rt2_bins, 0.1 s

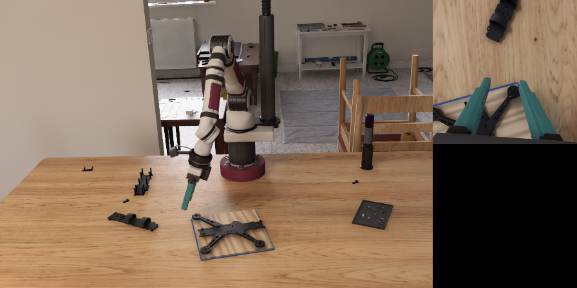R 372 -155 83, -3 -33 -94, -100 10 0, 47. Camera 1703 94 830, -92 -10 -38, -9 99 -6

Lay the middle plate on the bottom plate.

0 117 114 128 127 127 116 121
